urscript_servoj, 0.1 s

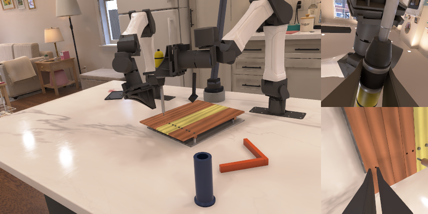R joints 25 17 98 49 73 44, 364 -68 80, 10 38 -92, 26 88 39, 8. L joints 24 2 126 -35 31 -6, 390 0 216, 13 -99 -2, 99 13 8, 31. Camera 1110 585 411, -73 -60 -32, -61 79 -10
servoj([0.4418, 0.2936, 1.7178, 0.8596, 1.2703, 0.7651]) # right
rq_move(229) # right
servoj([0.4124, 0.0268, 2.2000, -0.6146, 0.5470, -0.1114]) # left
rq_move(148) # left

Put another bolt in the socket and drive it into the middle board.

servoj([0.4827, 0.3111, 1.7576, 0.7766, 1.2712, 0.7966]) # right
servoj([0.3705, 0.0462, 2.2115, -0.6816, 0.5386, -0.0335]) # left
rq_move(165) # left
